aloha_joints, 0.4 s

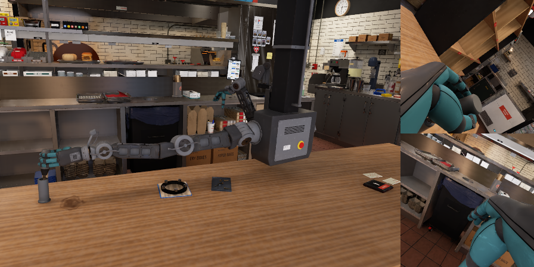R joints 67 -10 -25 96 2 -108 34, 595 12 286, 30 16 -94, 95 -3 30, 96, tips 15 -12 123, 21 106 124, 4 106 125, -13 107 122. L joints 31 78 42 17 9 -12 98, 214 1127 200, 73 68 -8, 69 -72 6, 30, tips 15 -32 123, 21 -74 126, 4 -80 126, -12 -97 122. Torso joints 115. Base. Camera -1085 1186 623, 82 -50 -27, -51 -86 3
[0.536, 1.357, 0.737, 0.301, 0.150, -0.204, 1.705, 0.32, 0.015, -0.032, 0.123, 0.021, -0.074, 0.126, 0.004, -0.080, 0.126, -0.012, -0.097, 0.122, 1.170, -0.176, -0.440, 1.671, 0.039, -1.886, 0.601, 1.00, 0.015, -0.012, 0.123, 0.021, 0.106, 0.124, 0.004, 0.106, 0.125, -0.013, 0.107, 0.122, 0.115, 0.000, 0.000, 0.000]

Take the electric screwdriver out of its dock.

[0.507, 1.366, 0.777, 0.402, 0.140, -0.304, 1.711, 0.16, 0.021, -0.053, 0.115, 0.021, -0.055, 0.122, 0.005, -0.069, 0.123, -0.012, -0.095, 0.122, 1.170, -0.177, -0.441, 1.670, 0.039, -1.885, 0.602, 1.00, 0.015, -0.012, 0.123, 0.021, 0.106, 0.124, 0.004, 0.106, 0.125, -0.013, 0.107, 0.122, 0.115, 0.000, 0.000, 0.000]
